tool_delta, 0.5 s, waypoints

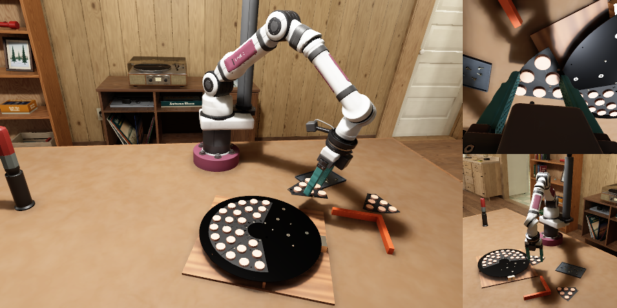R 247 431 670, -19 96 19, -69 1 -73, 58. Camera 520, 2 46 89, 100 -4 0

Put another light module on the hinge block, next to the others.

R493594522487500456490
